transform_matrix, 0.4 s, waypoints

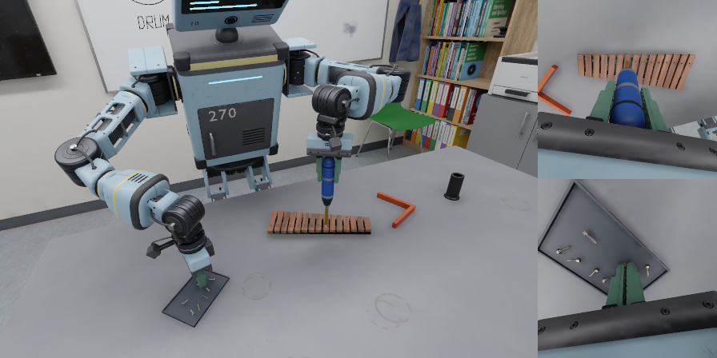R 512 -225 15, 0 0 -100, -98 -21 0, 2. L 458 160 200, -1 0 -100, -57 -82 0, 34. Base. Camera 1058 -186 585, -84 25 -49, 32 95 -7
right matrix: 0.208 -0.978 -0.002 0.512 -0.978 -0.208 0.003 -0.225 -0.003 0.001 -1.000 0.015; gripper: 0.002
left matrix: 0.823 -0.568 -0.005 0.458 -0.568 -0.823 0.001 0.160 -0.005 0.002 -1.000 0.200; gripper: 0.034
base: 0.000 0.000 0.000

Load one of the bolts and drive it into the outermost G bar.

right matrix: 0.242 -0.970 0.014 0.509 -0.970 -0.242 0.008 -0.219 -0.004 -0.016 -1.000 0.028; gripper: 0.000
left matrix: 0.822 -0.569 -0.005 0.458 -0.569 -0.822 0.001 0.159 -0.005 0.002 -1.000 0.200; gripper: 0.020
